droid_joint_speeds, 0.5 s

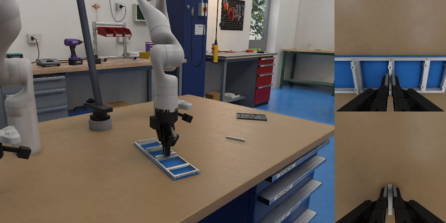R joints -17 36 16 125 -26 22 -42, 371 -497 27, 0 0 -100, 99 -10 0, 9. L joints 53 46 21 94 -22 44 81, 445 1 39, 0 0 -100, 97 -24 0, 4. Camera 1093 -584 408, -71 65 -26, 67 74 1

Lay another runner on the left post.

[0.00, 0.00, 0.00, 0.00, 0.00, 0.00, 0.00, 1.00, 0.00, 0.00, 0.00, 0.00, 0.00, 0.00, 0.00, 0.78]
